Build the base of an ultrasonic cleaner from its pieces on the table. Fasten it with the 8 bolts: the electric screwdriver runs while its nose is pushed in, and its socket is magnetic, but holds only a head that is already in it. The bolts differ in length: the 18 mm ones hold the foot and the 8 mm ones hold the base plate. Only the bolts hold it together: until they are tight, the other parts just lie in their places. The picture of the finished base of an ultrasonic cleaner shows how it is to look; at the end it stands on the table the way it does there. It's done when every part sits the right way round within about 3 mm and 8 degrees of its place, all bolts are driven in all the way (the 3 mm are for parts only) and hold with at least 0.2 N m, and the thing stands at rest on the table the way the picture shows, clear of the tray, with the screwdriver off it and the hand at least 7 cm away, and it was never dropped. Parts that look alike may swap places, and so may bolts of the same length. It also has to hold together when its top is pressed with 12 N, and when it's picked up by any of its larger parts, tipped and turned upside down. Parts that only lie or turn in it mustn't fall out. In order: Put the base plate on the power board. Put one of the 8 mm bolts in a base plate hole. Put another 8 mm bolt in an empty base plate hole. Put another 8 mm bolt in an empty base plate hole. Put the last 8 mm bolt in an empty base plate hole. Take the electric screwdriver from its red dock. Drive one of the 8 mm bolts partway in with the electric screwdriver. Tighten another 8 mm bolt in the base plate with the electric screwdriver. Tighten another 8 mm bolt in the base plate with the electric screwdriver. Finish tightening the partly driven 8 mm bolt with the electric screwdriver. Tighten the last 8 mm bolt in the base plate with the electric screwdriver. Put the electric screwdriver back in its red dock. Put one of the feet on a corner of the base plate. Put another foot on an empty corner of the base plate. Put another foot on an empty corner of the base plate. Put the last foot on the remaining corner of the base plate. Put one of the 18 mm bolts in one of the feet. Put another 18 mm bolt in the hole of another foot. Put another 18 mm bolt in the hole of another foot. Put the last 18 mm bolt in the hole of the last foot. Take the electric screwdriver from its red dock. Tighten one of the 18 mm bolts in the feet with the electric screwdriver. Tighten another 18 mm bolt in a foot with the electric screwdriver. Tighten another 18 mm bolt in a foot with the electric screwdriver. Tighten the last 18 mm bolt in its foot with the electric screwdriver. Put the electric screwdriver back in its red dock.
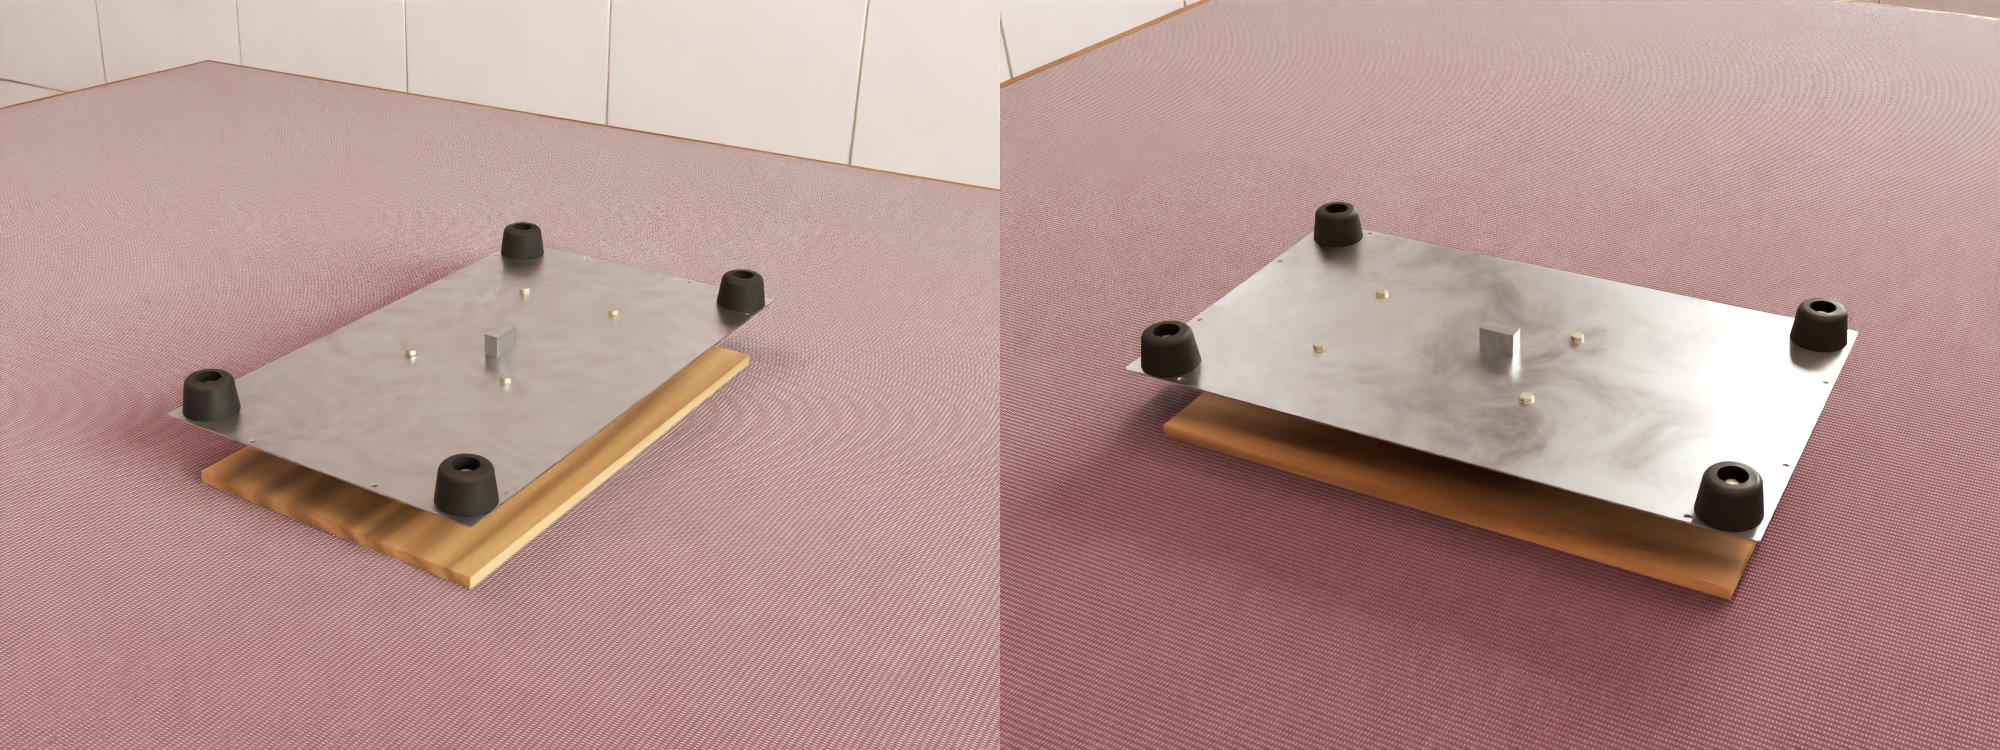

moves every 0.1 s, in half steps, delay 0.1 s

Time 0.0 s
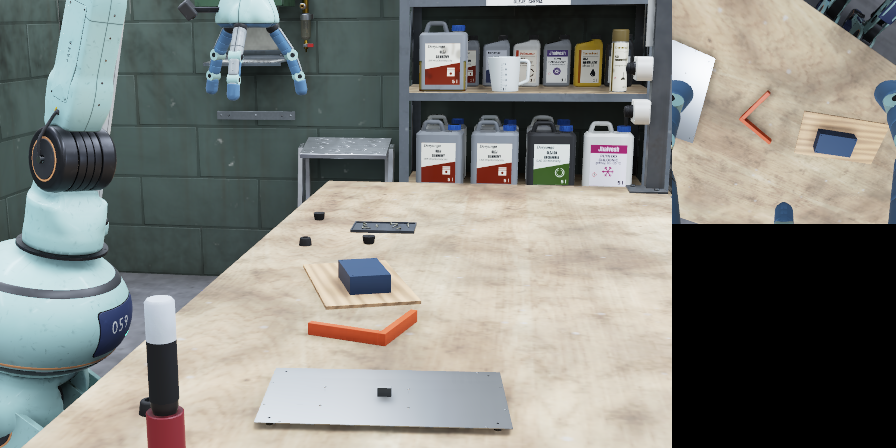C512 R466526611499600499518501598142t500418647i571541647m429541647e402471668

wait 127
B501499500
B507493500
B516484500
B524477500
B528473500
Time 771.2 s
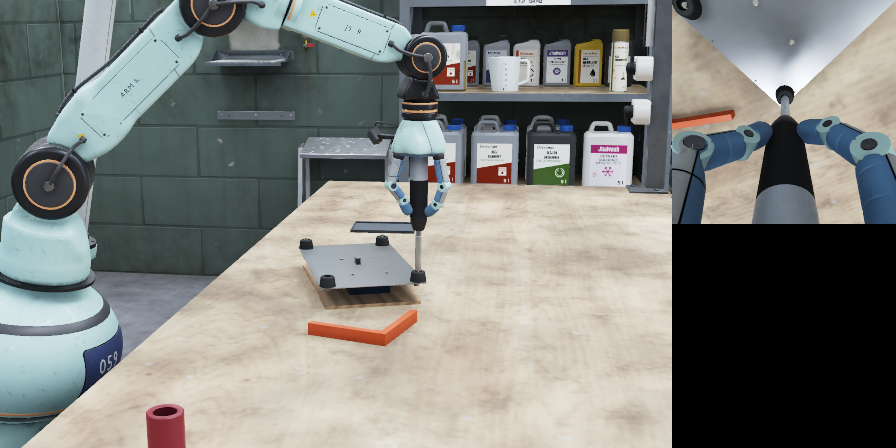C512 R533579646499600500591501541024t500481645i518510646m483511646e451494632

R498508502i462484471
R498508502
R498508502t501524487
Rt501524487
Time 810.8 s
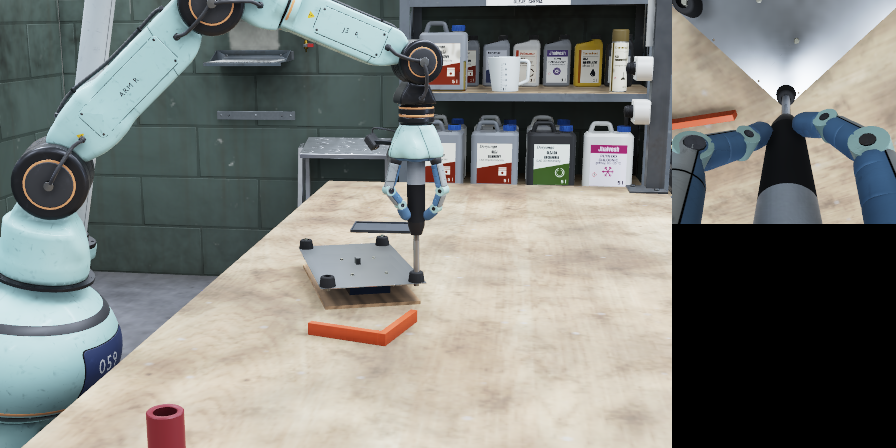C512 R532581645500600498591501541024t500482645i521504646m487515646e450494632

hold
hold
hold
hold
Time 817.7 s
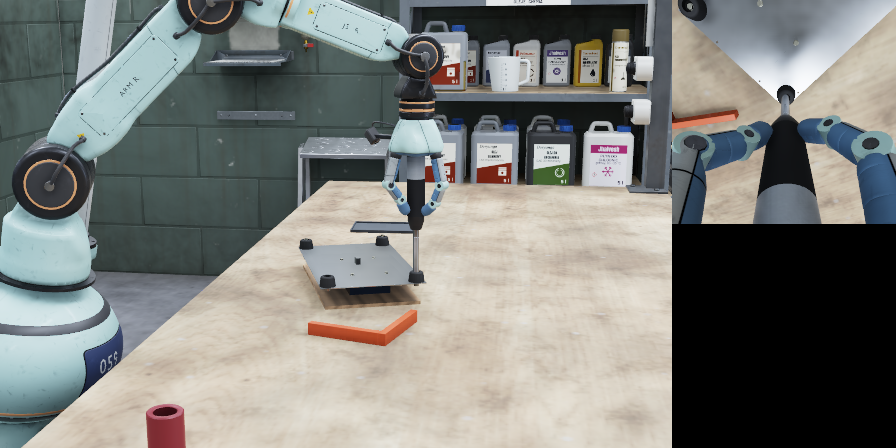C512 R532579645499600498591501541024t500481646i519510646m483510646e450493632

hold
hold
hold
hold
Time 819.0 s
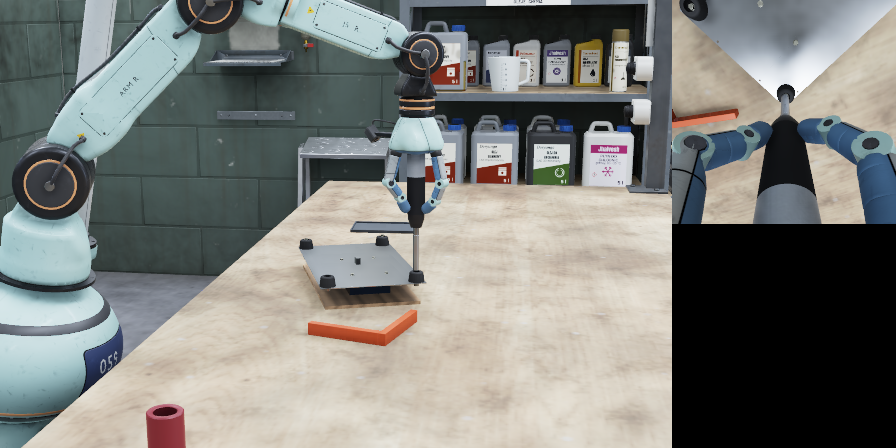C512 R532577646499600498591501542024t500481646i519510646m483510646e449493632

R494474548500472500500
R493480564500460500500
R490490583500448500500
R490498591500442500500
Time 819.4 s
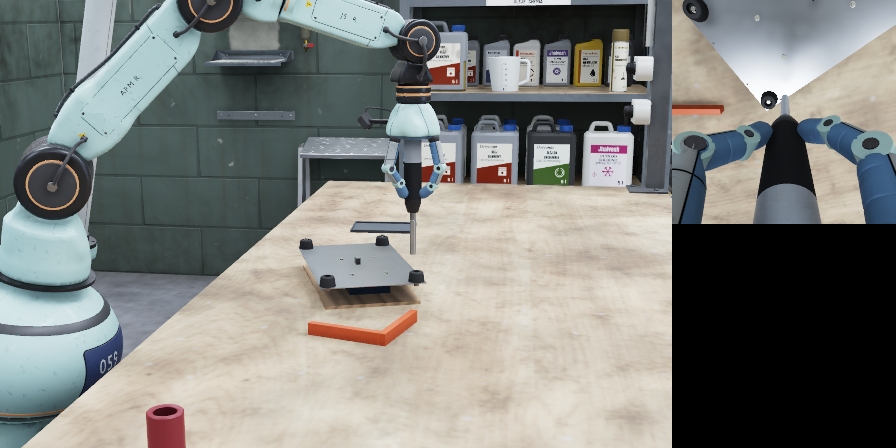C512 R531572658500600498578502563024t500481646i519510646m483510646e449493637

R490500595500440500500
R490498599502440500500
R492496596502442500500
R492496600500438500500
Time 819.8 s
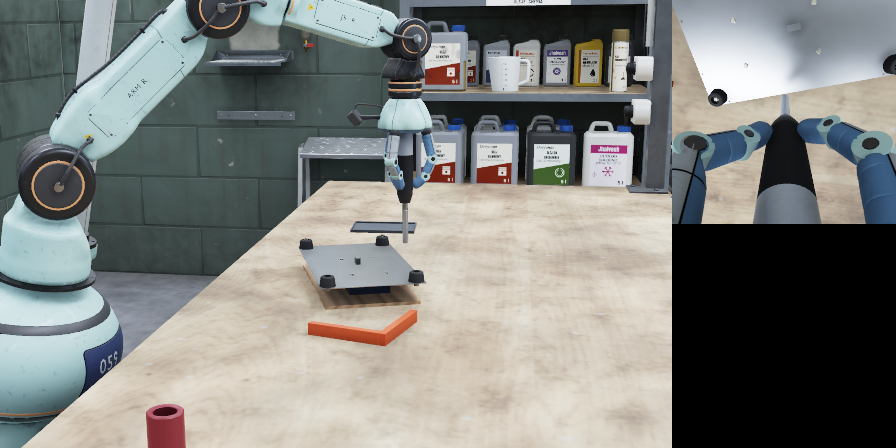C512 R529572679500600498542502591024t500481646i519510646m483510646e450496646

R488498599500438500500
R484500597500440500500
R484498593500440500500
R488498589502444500500
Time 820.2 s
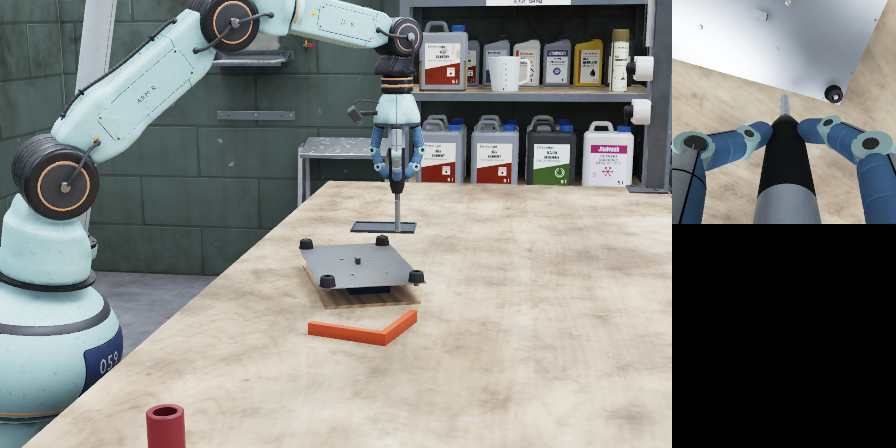C512 R526572700501600497497503600024t500482646i519510646m483510646e452503658

R492498578502450500500
R495500560500462500500
R496500540500474500500
R499500520502486500500
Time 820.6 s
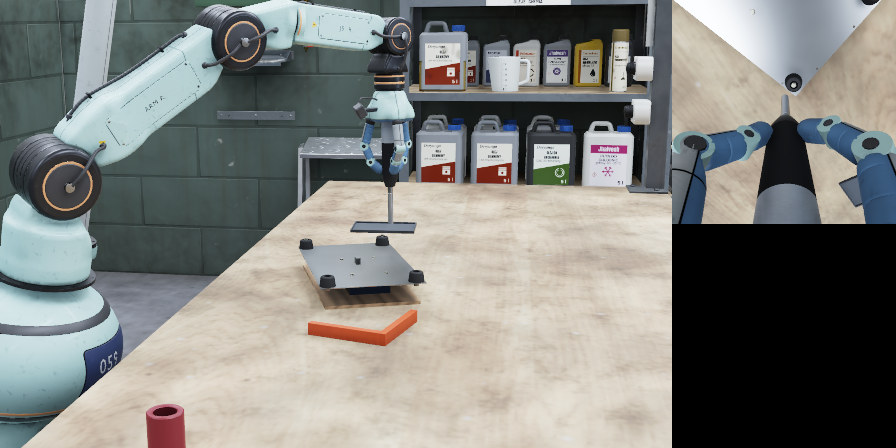C512 R525572715501600497464503593024t500482646i519510646m483510646e454510666

R498500508
R500498502500498500500
hold
hold
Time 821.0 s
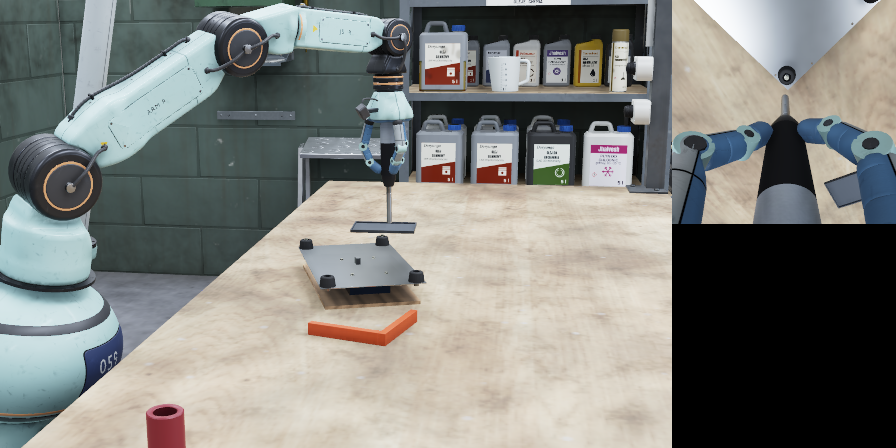C512 R525573717501600497459503591024t500482646i519510646m483510646e454511667

hold
hold
hold
hold
hold
Rm534480473
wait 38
R498500498
R494504492
R487508487
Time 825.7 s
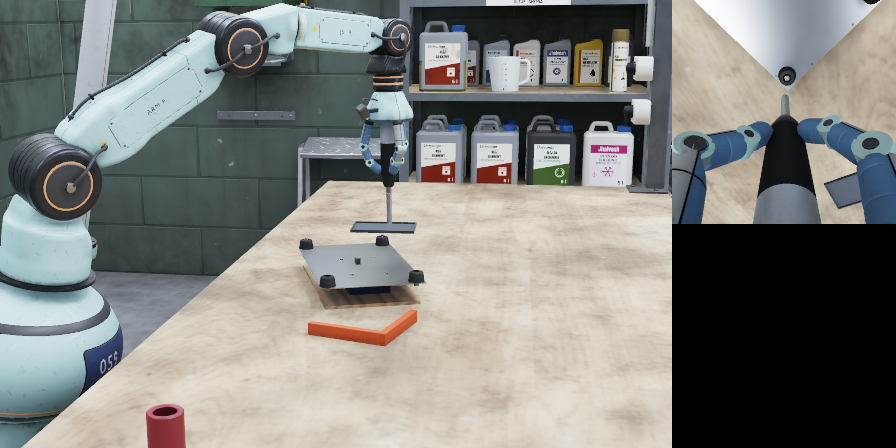C512 R524573717501600497459503591024t500482646i519510646m483510646e453510666

R483512483500500502500
R485512485
R490510490
R494508494
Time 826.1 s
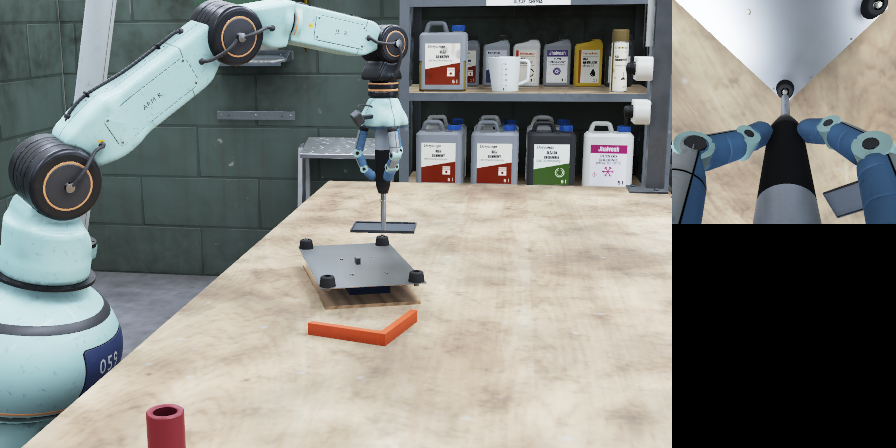C512 R521576714500600498459502591024t500482646i519510646m483510646e451505663

R498508496
R502508498
hold
R500504500
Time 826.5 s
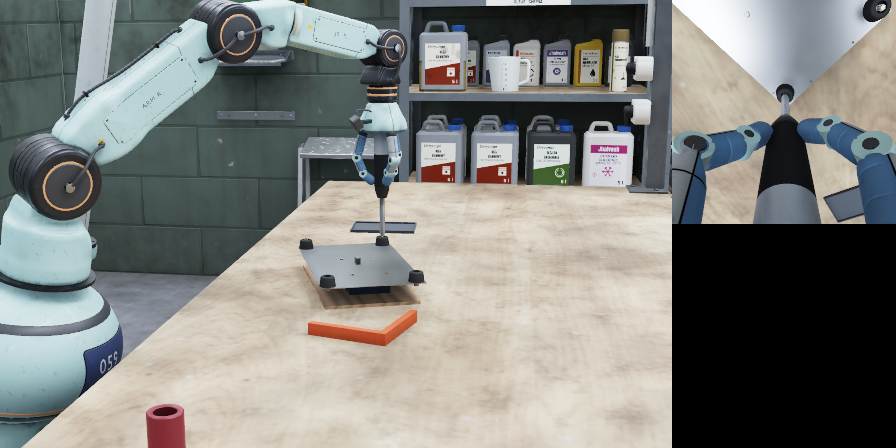C512 R521578713500600498459502591024t500482646i519510646m483510646e451505663

R498506500
R498508500
R500512500t500526484
R500514500
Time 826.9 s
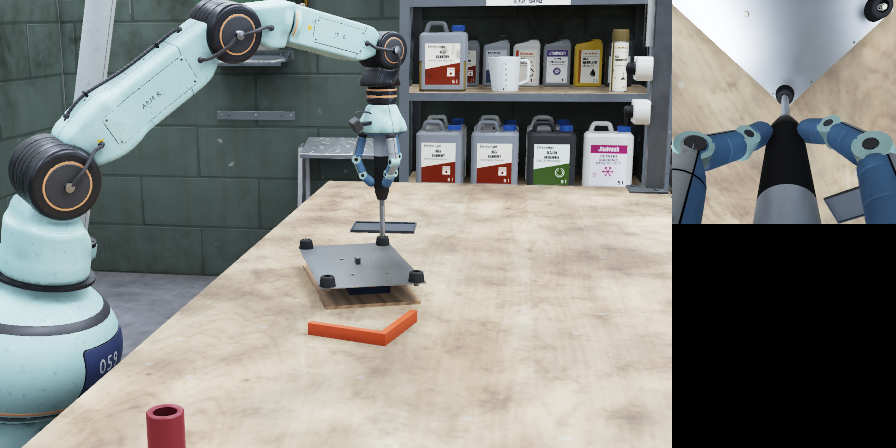C512 R521579713501600498459502591024t500482646i519510646m483510646e451505663

hold
R500504500
R500498502
R500496502
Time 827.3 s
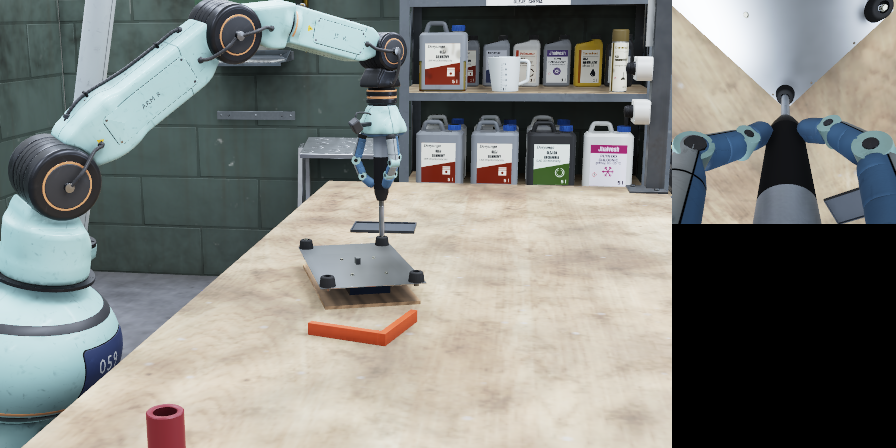C512 R521579713500600498459502591024t500481646i519509646m483510646e451505663

R500498500
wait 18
Ri464482473
hold
hold
hold
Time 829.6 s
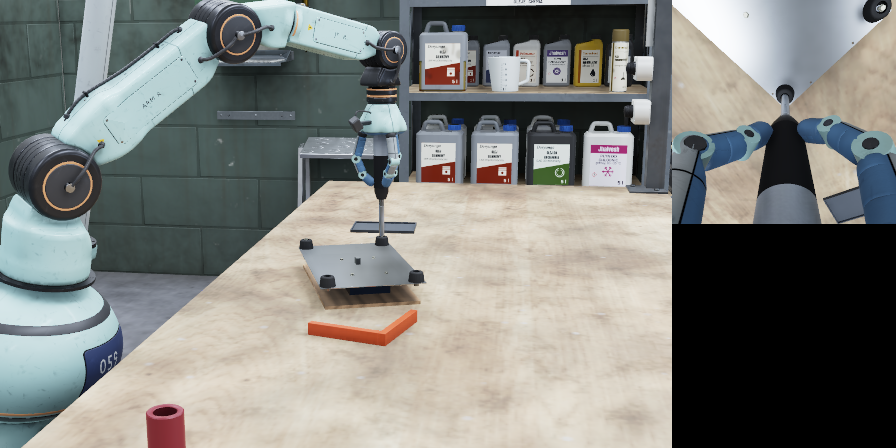C512 R521578713500600497459502591024t500482646i518510646m483510646e451505663

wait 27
R500498500
hold
R500496502
R500494502
hold
R502496502
R504498502
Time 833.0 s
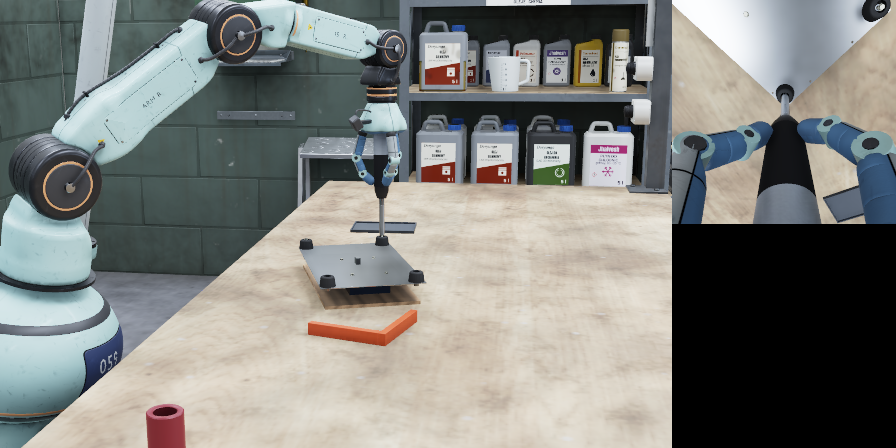C512 R521578713500600497459502591024t500482646i518510646m483510646e451506663

R502498502
hold
R500498500m535481473
hold
R500500500
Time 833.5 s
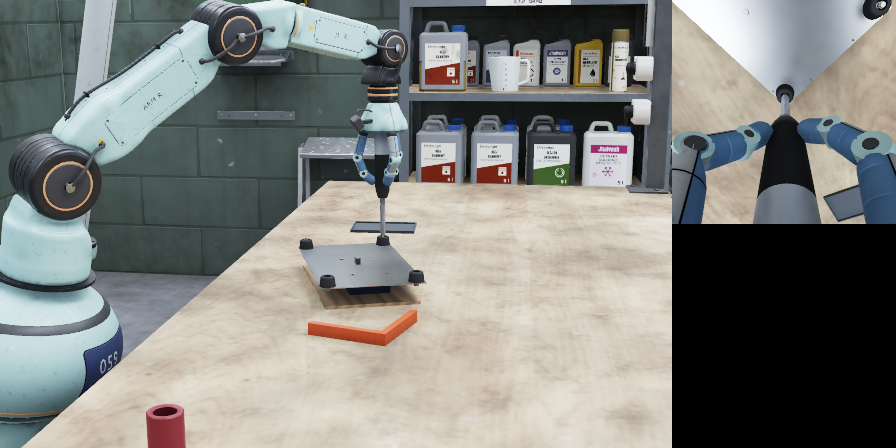C512 R521578714500600497459502591024t500482646i519510646m483510646e452506663

hold
R500500502
R500500502
R500502500
hold
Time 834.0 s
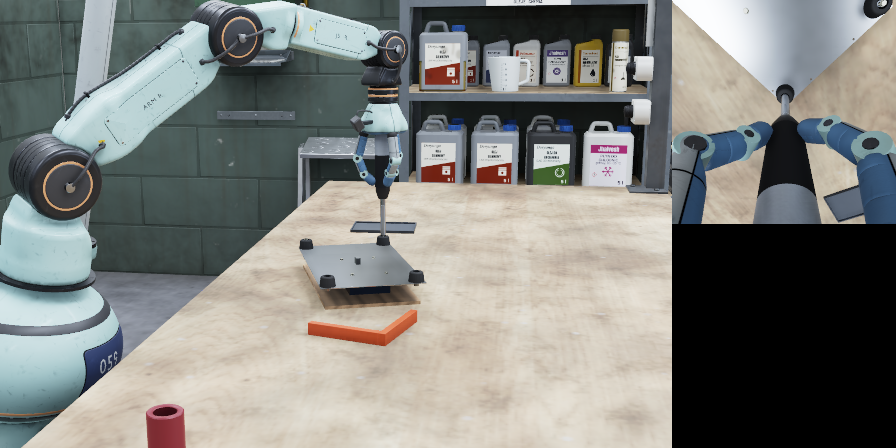C512 R522578714500600497459502591024t500482646i519510646m483510646e452506664

hold
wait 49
R500496500
R500494500
R500494498
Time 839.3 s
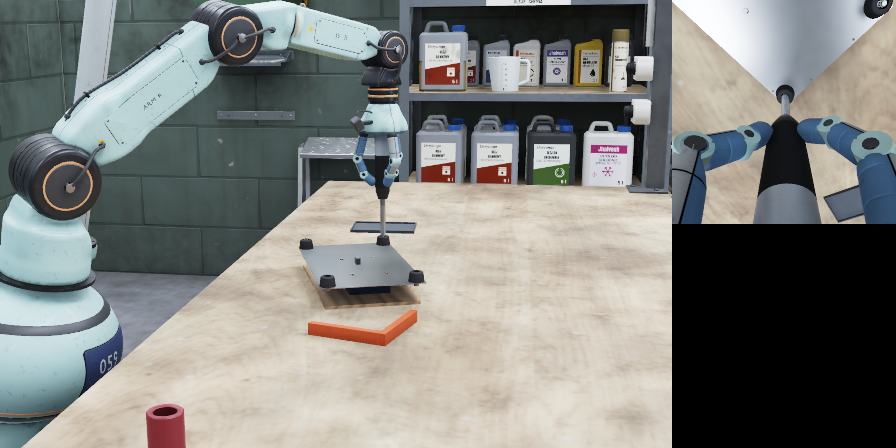C512 R522578714500600498459502591024t500482646i519510646m483510646e452506664

R498496496
R498500498
hold
R500502500
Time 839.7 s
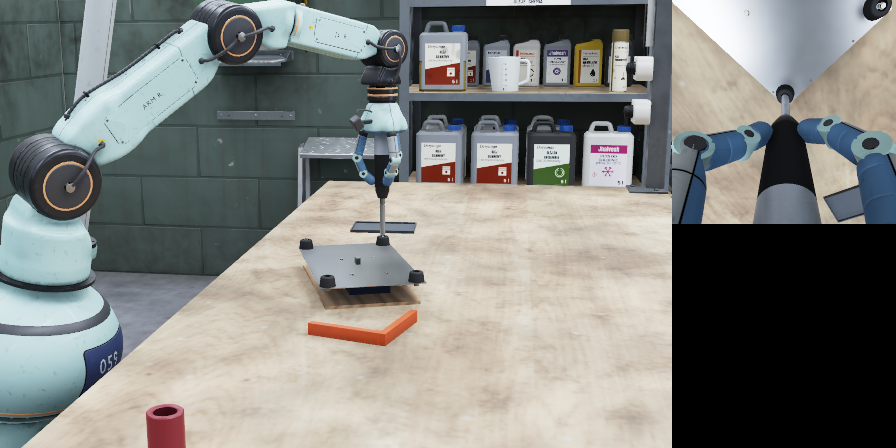C512 R521578714500600498459502591024t500482646i519510646m483510646e452506663

R500502500
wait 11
Rm534480472
hold
hold
hold
hold
hold
hold
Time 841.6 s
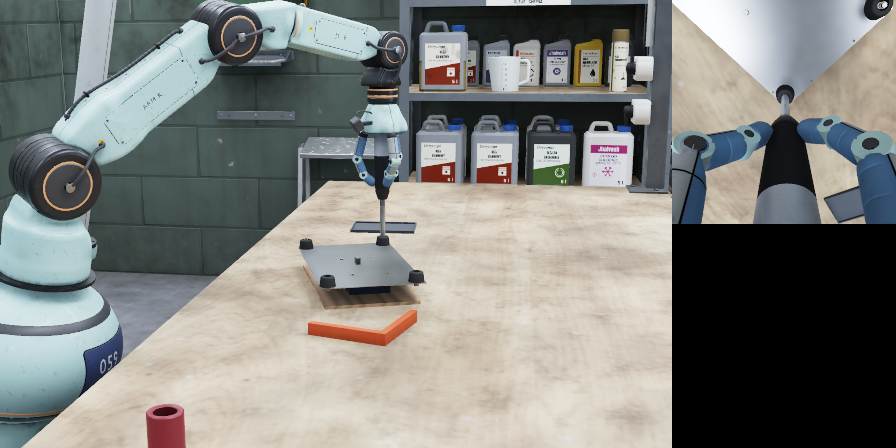C512 R521579714500600497459502591024t500482646i518510646m483510646e452506663

hold
hold
hold
hold
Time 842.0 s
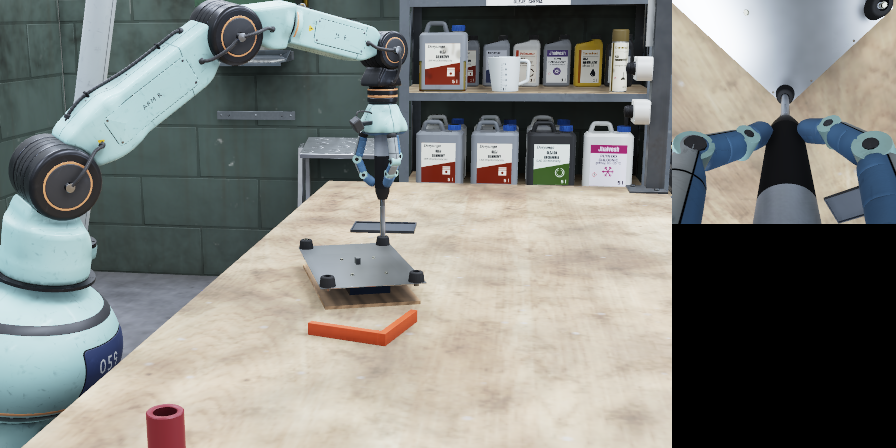C512 R521579714500600497459502591024t500482646i518510646m483510646e452506663

hold
hold
hold
hold
hold
hold
hold
hold
Rm535481472
hold
hold
Ri464482472
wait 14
R500502500
R500504500
R500510502
R500516502
R502514500
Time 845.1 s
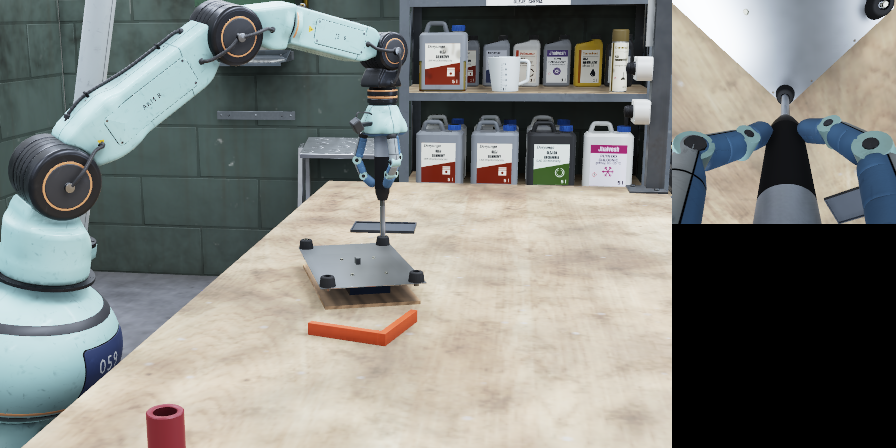C512 R521580714500600497459503591024t500481646i519510646m483510646e452506663

hold
hold
R500510502
hold
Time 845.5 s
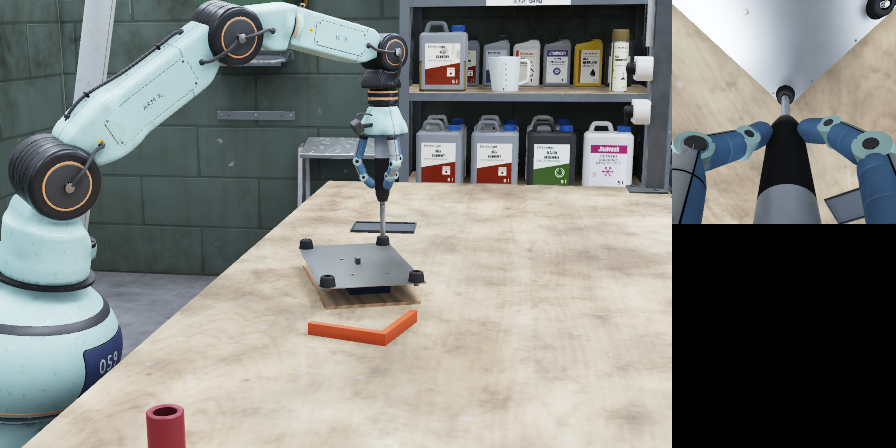C512 R521580714500600497459502591024t500482646i519510646m483510646e452506664

hold
hold
hold
hold
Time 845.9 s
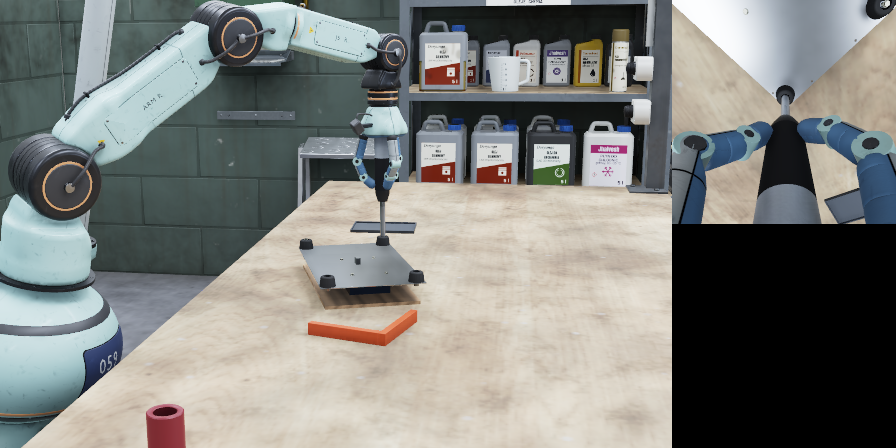C512 R521580714500600497459503591024t500482646i519510646m483510646e452506664

hold
hold
hold
hold
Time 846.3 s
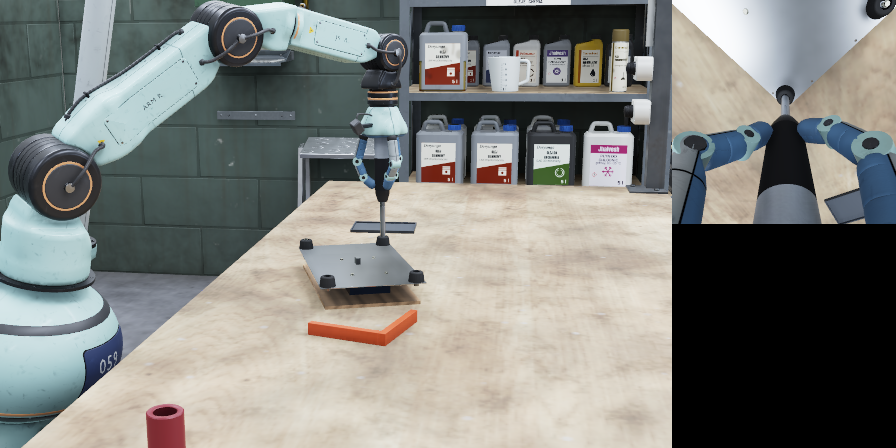C512 R521580714500600497459503591024t500482646i519510646m483510646e452506664

R500508500
hold
hold
hold
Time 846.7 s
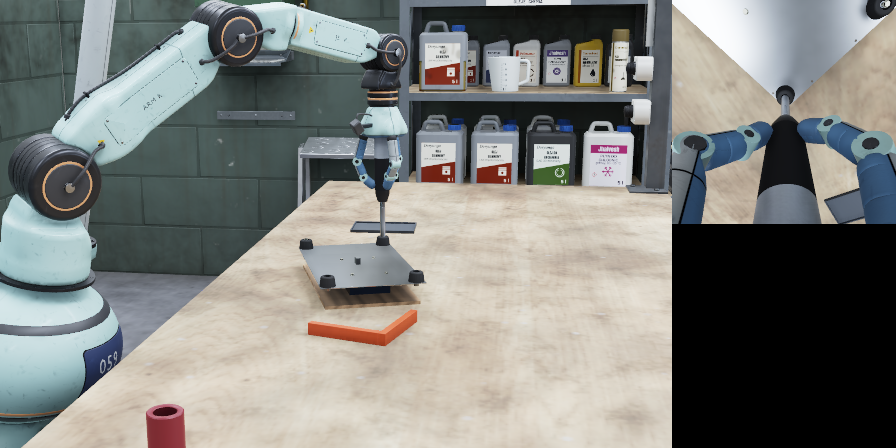C512 R521580714500600497459502591024t500482646i519510646m483510646e452506663

hold
hold
hold
hold
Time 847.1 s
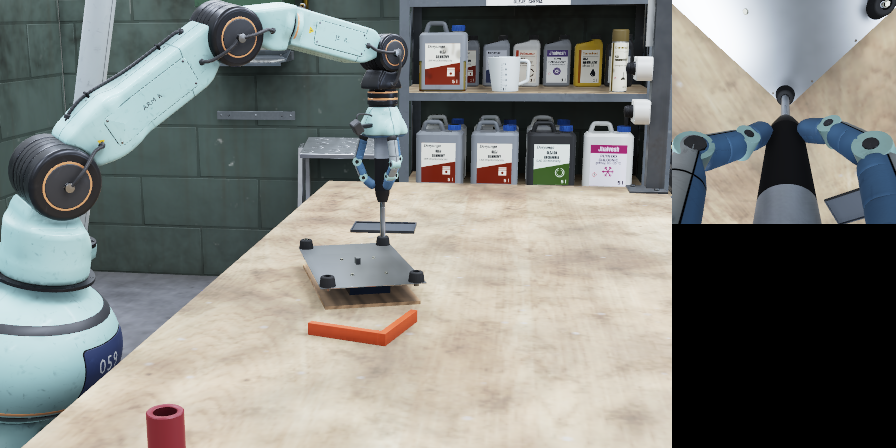C512 R521580714500600497459502591024t500482646i519510646m483510646e452506663

hold
R500510500
R498512500
R498514500
